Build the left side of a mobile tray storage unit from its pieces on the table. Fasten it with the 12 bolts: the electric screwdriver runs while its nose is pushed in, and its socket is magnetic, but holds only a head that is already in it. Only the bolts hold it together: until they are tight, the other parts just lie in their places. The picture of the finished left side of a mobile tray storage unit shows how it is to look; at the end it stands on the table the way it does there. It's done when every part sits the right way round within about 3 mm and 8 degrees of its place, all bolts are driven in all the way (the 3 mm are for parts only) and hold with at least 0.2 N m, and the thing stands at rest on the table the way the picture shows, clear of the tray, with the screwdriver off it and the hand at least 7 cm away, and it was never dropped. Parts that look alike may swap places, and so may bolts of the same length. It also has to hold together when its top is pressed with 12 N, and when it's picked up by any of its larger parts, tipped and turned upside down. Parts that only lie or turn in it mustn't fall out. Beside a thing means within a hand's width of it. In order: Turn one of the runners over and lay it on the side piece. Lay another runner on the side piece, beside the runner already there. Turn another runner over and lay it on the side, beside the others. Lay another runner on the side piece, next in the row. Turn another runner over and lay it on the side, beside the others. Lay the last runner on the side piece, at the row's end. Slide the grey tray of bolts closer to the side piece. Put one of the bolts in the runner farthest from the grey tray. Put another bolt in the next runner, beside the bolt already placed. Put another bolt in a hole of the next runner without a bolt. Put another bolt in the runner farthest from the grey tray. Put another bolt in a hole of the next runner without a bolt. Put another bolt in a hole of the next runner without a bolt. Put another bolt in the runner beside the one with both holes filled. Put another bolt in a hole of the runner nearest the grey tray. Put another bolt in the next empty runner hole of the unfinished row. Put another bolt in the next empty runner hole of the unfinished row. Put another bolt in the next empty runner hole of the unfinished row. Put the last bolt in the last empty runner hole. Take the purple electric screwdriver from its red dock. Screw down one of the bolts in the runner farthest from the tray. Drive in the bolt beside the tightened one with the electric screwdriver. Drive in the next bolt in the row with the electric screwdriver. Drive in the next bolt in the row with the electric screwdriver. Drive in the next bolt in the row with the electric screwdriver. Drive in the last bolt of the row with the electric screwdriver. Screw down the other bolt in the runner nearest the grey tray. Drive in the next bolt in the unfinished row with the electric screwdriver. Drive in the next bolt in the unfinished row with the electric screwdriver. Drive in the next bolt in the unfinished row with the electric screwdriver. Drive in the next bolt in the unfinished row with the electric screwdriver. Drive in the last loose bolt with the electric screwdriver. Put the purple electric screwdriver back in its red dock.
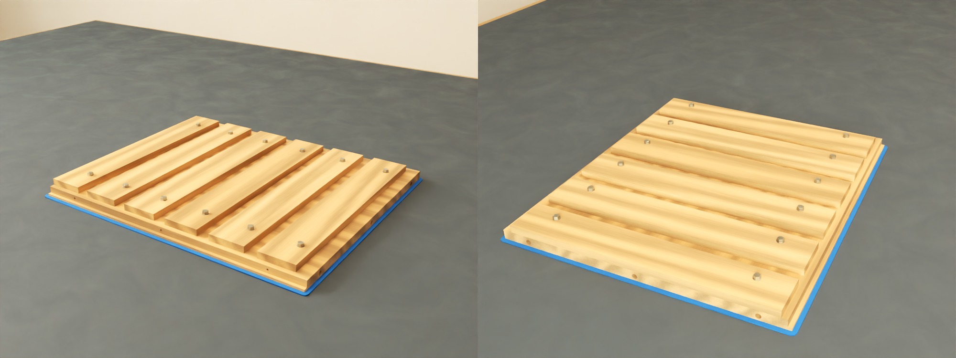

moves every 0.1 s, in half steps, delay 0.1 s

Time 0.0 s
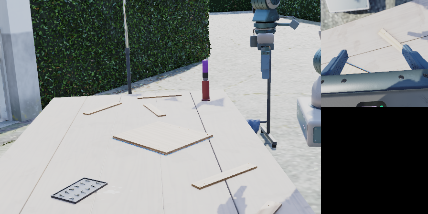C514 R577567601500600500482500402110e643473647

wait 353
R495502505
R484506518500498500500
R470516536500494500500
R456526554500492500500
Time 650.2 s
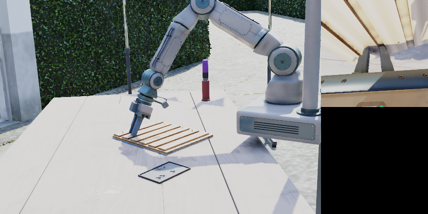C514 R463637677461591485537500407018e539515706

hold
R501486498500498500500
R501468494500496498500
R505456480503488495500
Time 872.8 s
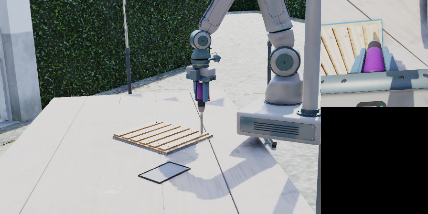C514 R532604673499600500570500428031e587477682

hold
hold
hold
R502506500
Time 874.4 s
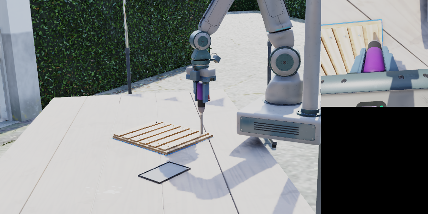C514 R532605673500600500570500428031e587477682

hold
hold
hold
R502508501
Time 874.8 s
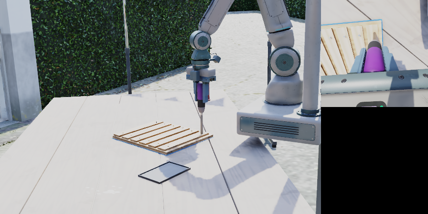C514 R532605673499600500570500428031e587477682

hold
R502506501
hold
hold
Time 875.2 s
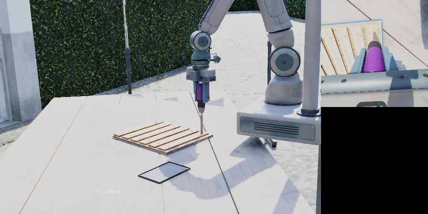C514 R532605673499600500570500429031e586477682

hold
hold
hold
hold
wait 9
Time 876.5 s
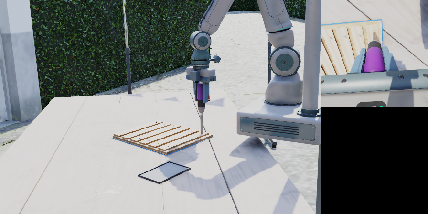C514 R532605673499600500570500429031e586477682

hold
hold
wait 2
R502502500
R500490500
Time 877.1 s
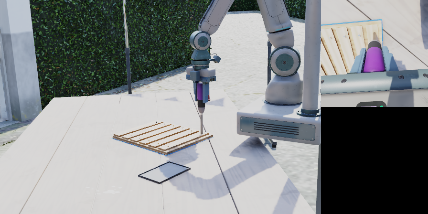C514 R532605673499600500570500428031e586477682

R499478502
R494470508
R482468519
R462480538
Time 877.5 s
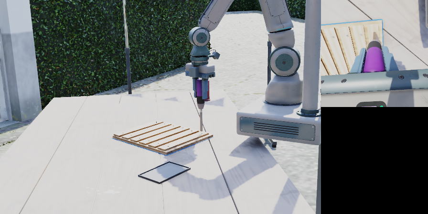C514 R531601674500600500570500429031e589476682

R452496549
R459506541
R477508524
R492508510
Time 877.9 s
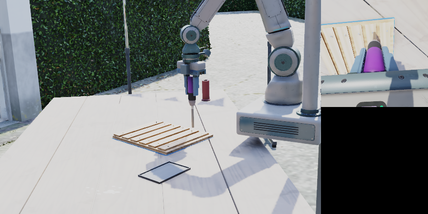C514 R523600682500600500570500428031e585478685

R500508502
R502508500
R501506498
R501506498
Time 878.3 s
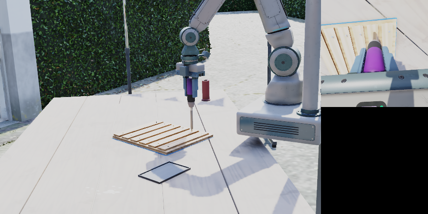C514 R523602683500600500570500428031e583479686

R501506498
R502508500
R502508500
hold
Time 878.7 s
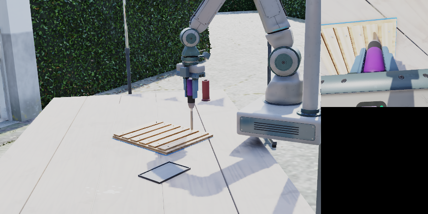C514 R523603682500600500570500428031e582479686

hold
hold
hold
hold
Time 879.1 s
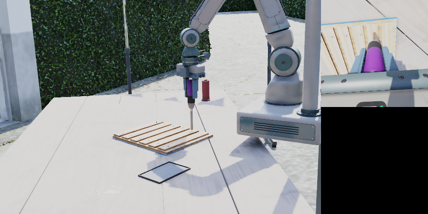C514 R523603682499600500570501428031e582479686

hold
hold
hold
R500502502
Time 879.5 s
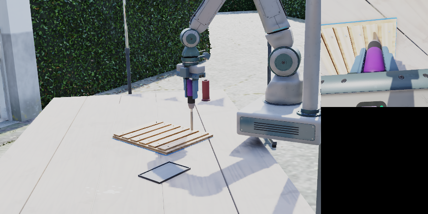C514 R523603682500600500570500428031e582479686

R501500504
hold
hold
R500502502
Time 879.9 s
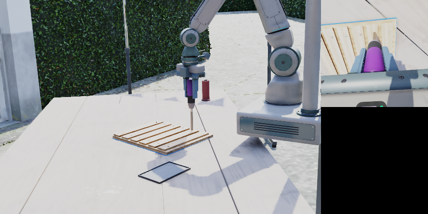C514 R523603683500600499570500428031e582479686

hold
hold
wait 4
R500504500
R500504498
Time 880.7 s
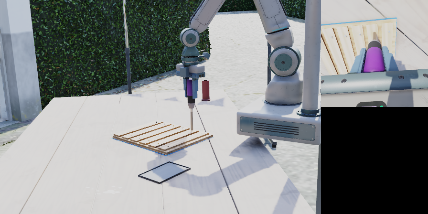C514 R523603683500600499570500428031e582479686

R500506498
hold
hold
R500504500
